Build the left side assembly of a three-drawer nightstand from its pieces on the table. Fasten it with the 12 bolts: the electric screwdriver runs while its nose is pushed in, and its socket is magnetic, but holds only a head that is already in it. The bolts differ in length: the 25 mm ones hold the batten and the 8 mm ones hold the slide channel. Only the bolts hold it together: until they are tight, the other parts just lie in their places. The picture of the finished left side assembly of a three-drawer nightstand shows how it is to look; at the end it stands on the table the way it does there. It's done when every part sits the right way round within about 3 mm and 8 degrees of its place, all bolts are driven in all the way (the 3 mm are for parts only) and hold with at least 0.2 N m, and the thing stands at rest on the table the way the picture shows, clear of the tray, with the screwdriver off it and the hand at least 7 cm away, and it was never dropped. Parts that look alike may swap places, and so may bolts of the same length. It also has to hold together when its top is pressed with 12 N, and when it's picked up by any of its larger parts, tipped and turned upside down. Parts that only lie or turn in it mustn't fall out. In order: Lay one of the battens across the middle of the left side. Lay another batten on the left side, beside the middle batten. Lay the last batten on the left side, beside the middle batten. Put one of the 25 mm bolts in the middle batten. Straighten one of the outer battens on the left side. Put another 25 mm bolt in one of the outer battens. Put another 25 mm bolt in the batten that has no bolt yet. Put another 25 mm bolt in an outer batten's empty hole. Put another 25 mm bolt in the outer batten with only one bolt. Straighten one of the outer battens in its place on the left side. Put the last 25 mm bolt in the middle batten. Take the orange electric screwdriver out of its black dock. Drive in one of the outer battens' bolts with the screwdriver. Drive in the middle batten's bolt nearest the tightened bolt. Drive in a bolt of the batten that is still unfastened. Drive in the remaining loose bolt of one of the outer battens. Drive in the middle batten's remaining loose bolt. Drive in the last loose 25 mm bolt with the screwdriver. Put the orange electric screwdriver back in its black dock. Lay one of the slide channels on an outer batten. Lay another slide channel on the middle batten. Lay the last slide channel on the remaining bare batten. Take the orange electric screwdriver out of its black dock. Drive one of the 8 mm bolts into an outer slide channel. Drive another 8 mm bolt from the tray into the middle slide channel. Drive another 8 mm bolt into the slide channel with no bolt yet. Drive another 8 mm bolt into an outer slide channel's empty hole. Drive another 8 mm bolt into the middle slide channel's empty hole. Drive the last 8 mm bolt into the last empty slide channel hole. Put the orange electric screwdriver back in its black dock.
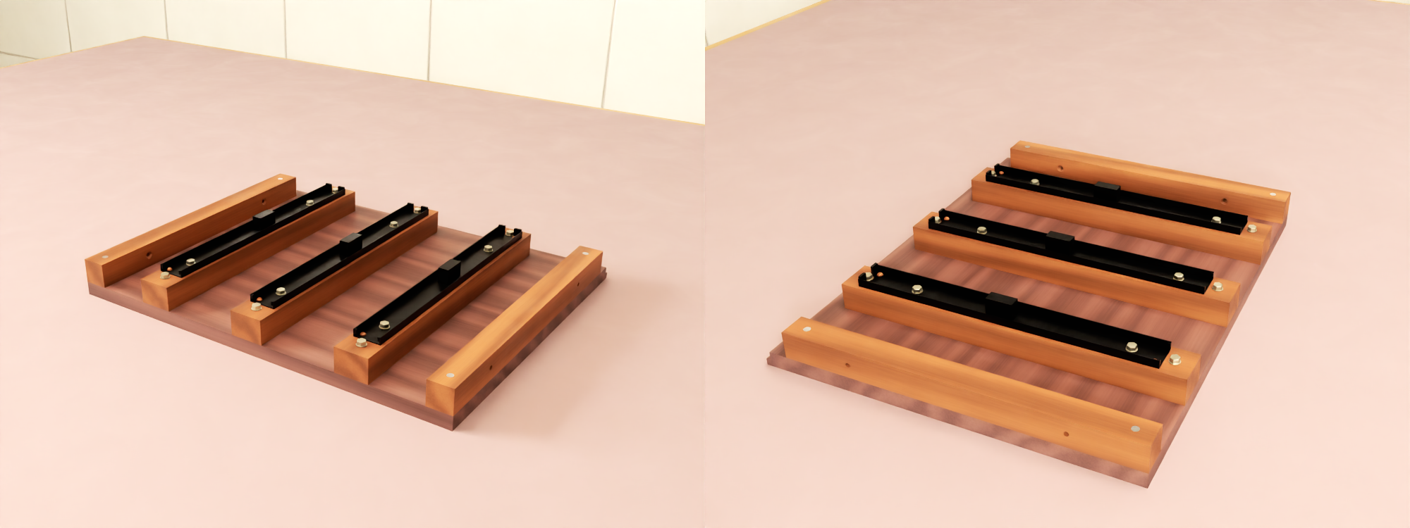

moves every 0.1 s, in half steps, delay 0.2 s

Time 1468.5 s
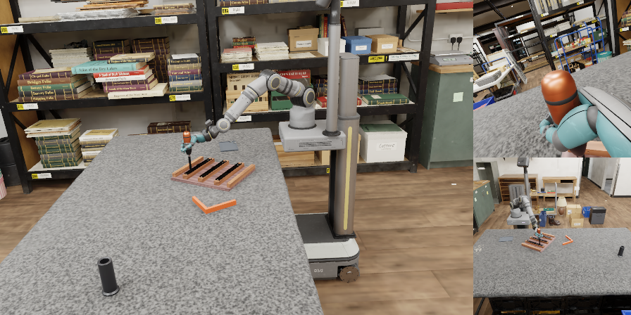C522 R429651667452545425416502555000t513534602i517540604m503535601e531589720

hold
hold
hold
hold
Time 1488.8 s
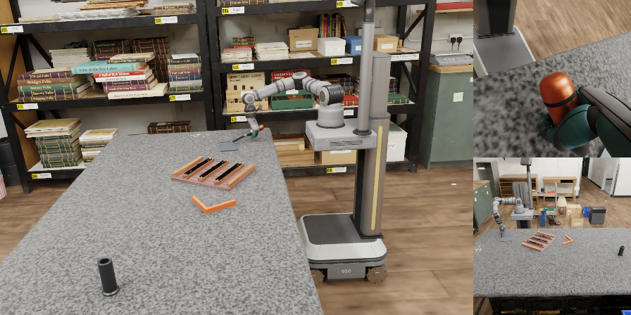C522 R512681792490591540528541413000t512533602i517538603m503535601e581610811

R485500496
R483498496
R483496496
R486498498
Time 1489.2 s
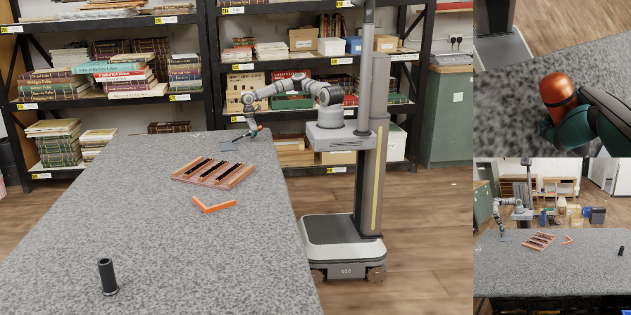C522 R510681792490591540528541413000t512533602i517538603m503535601e580611810

R486498498
R486498500
R484498498t506518492
R484498500
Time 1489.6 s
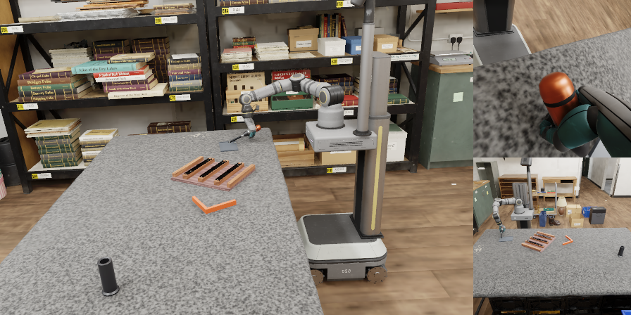C522 R508681791490591540528541413000t512533602i517538603m503535601e578611809

R484498498
R486498498
R486498498
R486498498
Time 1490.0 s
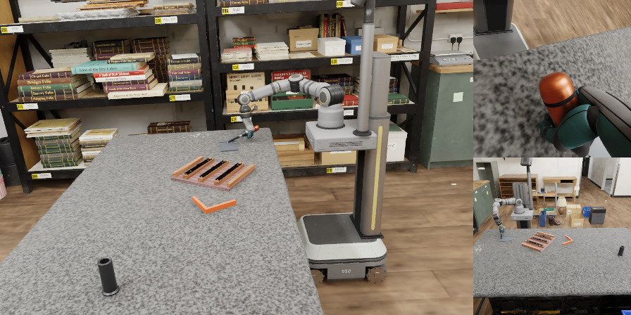C522 R505681791490591540528541413000t513533602i517538603m503535601e575612808

R484498498
R484498498
R484498498
R486498498
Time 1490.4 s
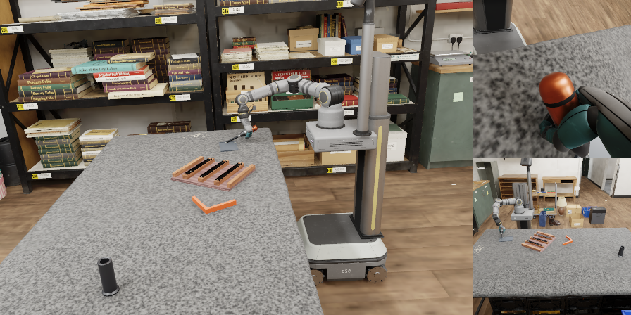C522 R503681791490591540528541413000t513533602i517538603m503535601e573612806

R486498498
R486498498
R484498498
R486498498
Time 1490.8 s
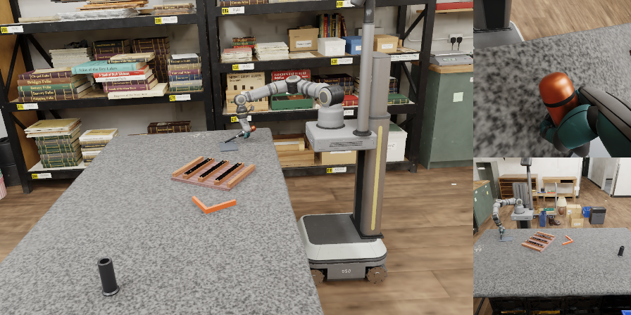C522 R500681791490591540528541413000t513533602i517538603m503535601e571613805

R486498498
R488498497
R490498499
R496498500
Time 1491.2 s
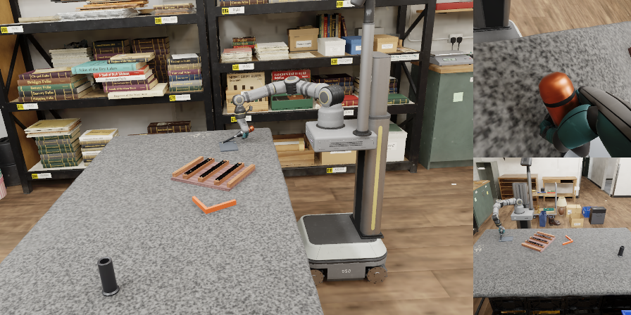C522 R498681790490591540528541413000t513533602i517538603m503535601e569614803

R502498500
R506498499i498481489
R508498501
Ri498481488
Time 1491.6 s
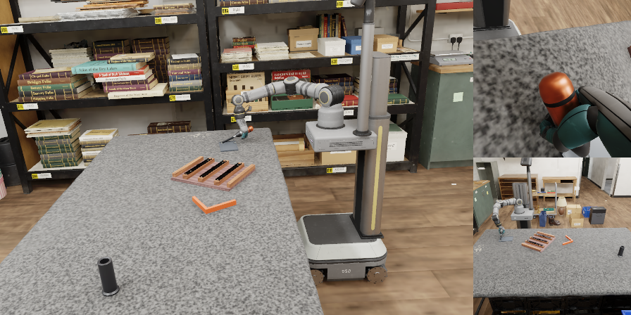C522 R497681790490591540528541413000t513533602i517538603m503535601e568614802

Rt505517493i498481488
hold
Ri498480488
hold
hold
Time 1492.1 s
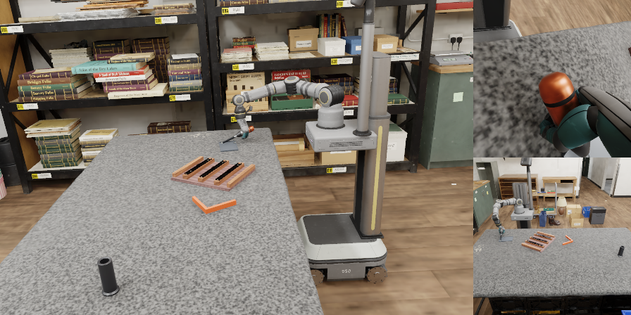C522 R498681791490591540528541413000t513533602i517539604m503535601e569614803

Ri498481489
hold
hold
hold
hold
hold
hold
hold
hold
hold
hold
Ri498480488
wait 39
R500496498
R498496498
R496494498
R494494499
R492494499
R492496497
R492496497
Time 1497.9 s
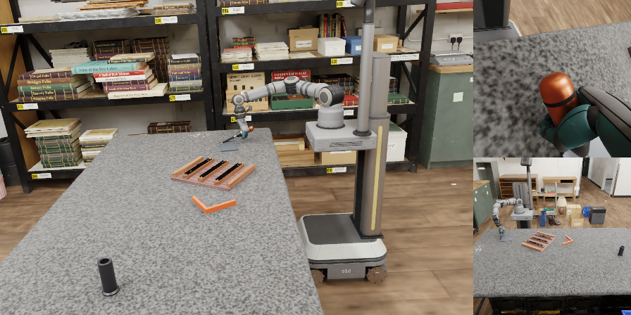C522 R497681790490591540528541413000t513533602i517539604m503535601e568613802

R494498497
R494498499
R494498499
R494498501
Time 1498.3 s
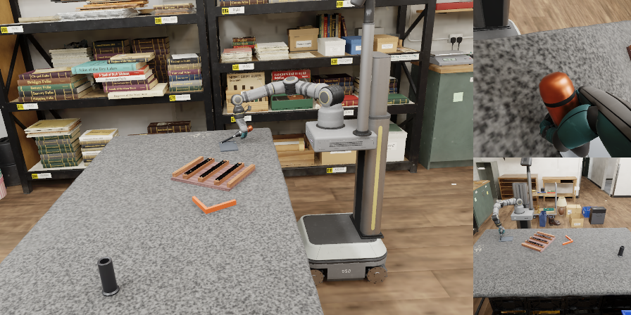C522 R496680790490591540528541413000t513533602i517539604m503535601e567614801

R494498499
R494498499
R494498499
R494498499
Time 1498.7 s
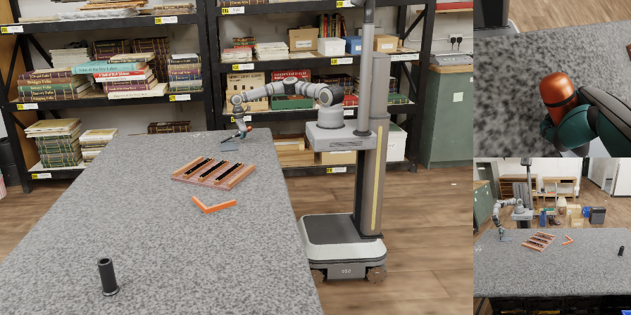C522 R495681790490591540528541413000t513533602i517539604m503535601e566614801

hold
hold
R500498500
hold
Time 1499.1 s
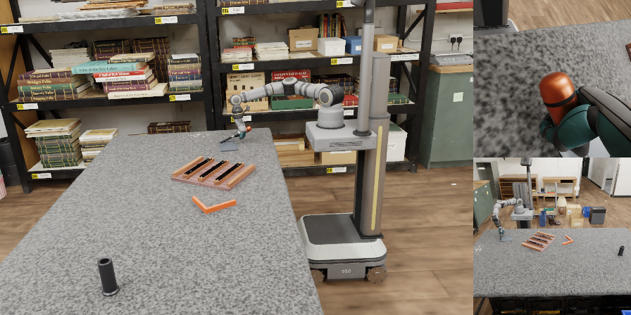C522 R494681790490591540528541413000t513533602i517539604m503535601e566614800

hold
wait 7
Ri498480487
hold
hold
